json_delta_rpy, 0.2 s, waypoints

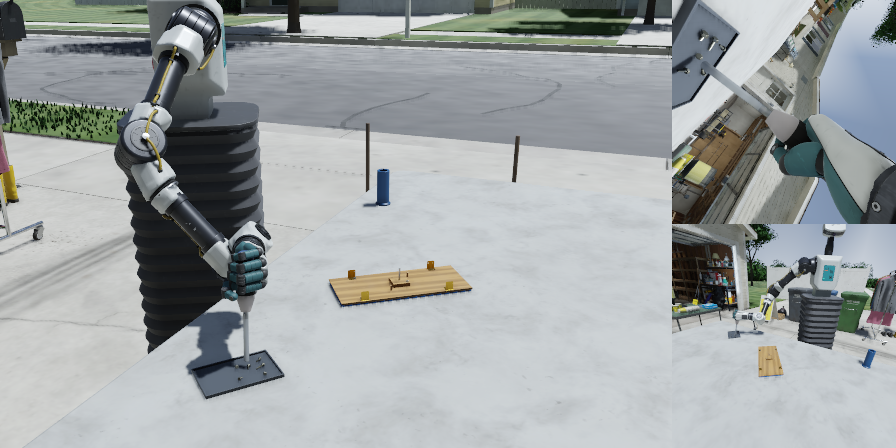R 90 -745 175, -65 -75 11, 76 -65 1, 0, tips 35 63 103, 20 37 69, 5 35 69, -9 32 64, -22 31 61. Base. Camera 208 -1821 692, 8 93 -35, 100 -9 -1

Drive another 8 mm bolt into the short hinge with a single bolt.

{"arm": {"position": {"x": 1.8, "y": 0.0, "z": -2.1}, "rotation": {"roll": 0.0, "pitch": -0.6, "yaw": -1.5}, "thumb": {"thumb_x": -0.7, "thumb_y": 1.5, "thumb_z": -0.8}, "index": {"index_x": 0.7, "index_y": 8.7, "index_z": -13.3}, "middle": {"middle_x": 0.0, "middle_y": 10.0, "middle_z": -8.0}, "ring": {"ring_x": -1.3, "ring_y": 12.0, "ring_z": -9.1}, "little": {"little_x": 1.3, "little_y": 8.1, "little_z": -12.9}}, "base": {"forward": 0.0, "left": -0.1, "turn_left": 0.0}}
